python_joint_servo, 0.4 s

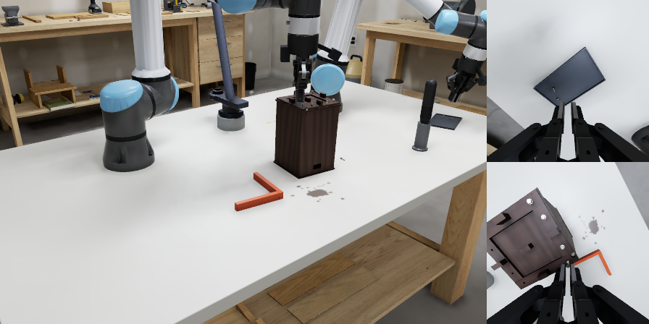R joints 26 0 106 106 90 -26, 433 -93 238, 0 0 -100, 79 -61 0, 6. L joints -44 11 114 115 99 -63, 459 669 105, -24 0 -97, -34 -94 9, 10. Camera 1212 -871 544, -72 55 -42, 61 79 0
right.servo_j([0.449, 0.005, 1.851, 1.856, 1.577, -0.461])
right.gripper.move(0.006)
left.servo_j([-0.763, 0.197, 1.984, 2.005, 1.736, -1.103])
left.gripper.move(0.010)

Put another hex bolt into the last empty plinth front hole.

right.servo_j([0.449, 0.005, 1.851, 1.855, 1.577, -0.461])
right.gripper.move(0.007)
left.servo_j([-0.761, 0.268, 1.984, 2.118, 1.796, -1.008])
